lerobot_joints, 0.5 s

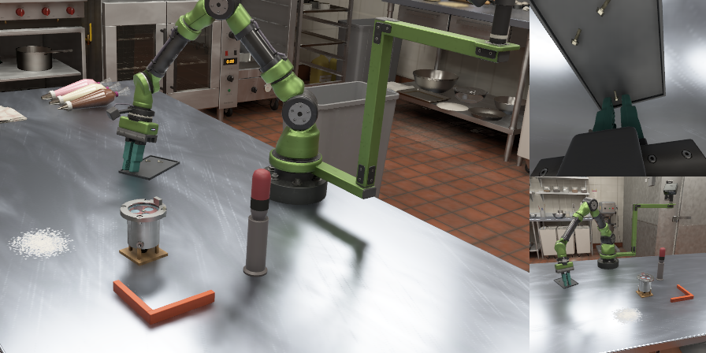R joints 40 34 -15 109 27 46 63, 304 -295 21, 25 10 -96, -38 93 0, 13. Camera 1037 1230 657, -57 -74 -36, -81 59 6
{"j1.pos": 39.9, "j2.pos": 34.1, "j3.pos": -14.7, "j4.pos": 109.4, "j5.pos": 27.0, "j6.pos": 45.8, "j7.pos": 63.4, "grip.pos": 14}

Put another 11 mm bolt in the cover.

{"j1.pos": 40.0, "j2.pos": 34.7, "j3.pos": -14.4, "j4.pos": 109.2, "j5.pos": 27.5, "j6.pos": 45.4, "j7.pos": 63.2, "grip.pos": 0}
